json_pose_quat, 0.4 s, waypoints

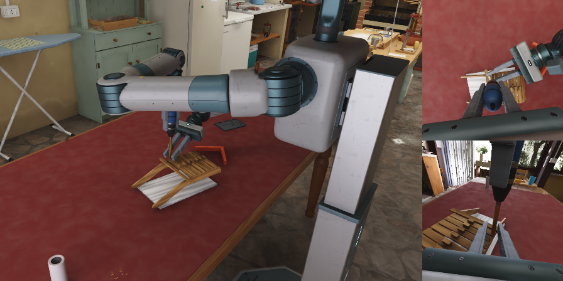R 546 84 863, -8 91 -41, 100 9 0, 27. L 549 80 988, 2 0 -100, -28 -96 -1, 36. Camera -262 1065 1594, 48 -75 -46, -82 -56 6
{"right": {"position": [0.546, 0.084, 0.863], "rotation": [0.403, -0.567, -0.618, -0.366], "gripper": 0.027}, "left": {"position": [0.549, 0.080, 0.988], "rotation": [0.003, -0.990, 0.141, -0.007], "gripper": 0.036}}

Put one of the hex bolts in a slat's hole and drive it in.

{"left": {"position": [0.548, 0.079, 0.990], "rotation": [0.002, -0.990, 0.141, -0.006], "gripper": 0.000}}
